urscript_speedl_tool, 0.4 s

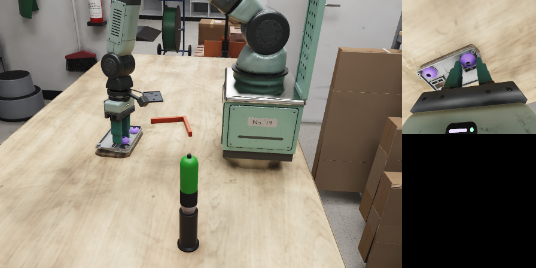R -233 508 914, -3 99 -10, -31 -10 -94, 34. Camera 563, 1 47 88, 100 -3 0

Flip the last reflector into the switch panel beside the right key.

speedl(in_tool([-0.002, -0.004, 0.006, 0.00, 0.00, 0.00]), a=5)
rq_move(178)
